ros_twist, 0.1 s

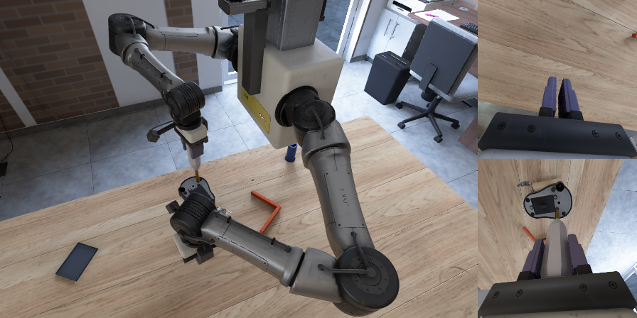R 322 74 1103, -1 -2 -100, 25 -97 1, 34. L 399 349 1020, 0 0 -100, -99 -13 0, 8. Base. Camera 448 664 1701, -29 -62 -73, -92 40 2

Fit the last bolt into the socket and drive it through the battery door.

right_twist: {linear: {x: -0.004, y: 0.003, z: -0.005}, angular: {x: 0.00, y: 0.00, z: 0.00}}
right_gripper: {position: 0.000}
left_twist: {linear: {x: 0.000, y: 0.000, z: 0.000}, angular: {x: 0.00, y: 0.00, z: 0.00}}
left_gripper: {position: 0.009}
cmd_vel: {linear: {x: 0.000, y: 0.000}, angular: {z: 0.00}}
